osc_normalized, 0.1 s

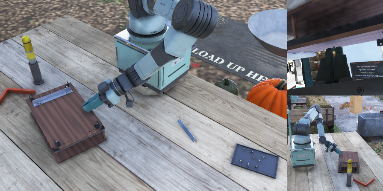R 366 -3 101, 73 -48 -49, 54 84 0, 6. Camera 835 708 871, -56 -51 -66, -67 75 -1

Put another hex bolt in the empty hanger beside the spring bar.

[0.004, -0.010, 0.015, 0.100, 0.168, -0.001, 1.00]
